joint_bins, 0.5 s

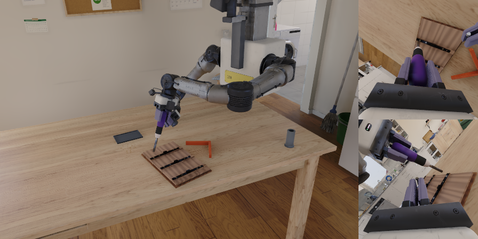R joints 25 41 -53 114 -61 -10 138, 509 -83 138, 70 70 12, 62 -53 -57, 6. L joints 87 15 -86 90 67 -86 -14, 586 -9 214, 36 -2 -93, -93 -3 -36, 34. Torso joints 443. Base. Camera 1193 999 763, -52 -74 -43, -81 59 -4

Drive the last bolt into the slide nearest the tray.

130 130 125 128 126 127 123 0 132 125 131 124 135 122 125 4 128 128 128 128
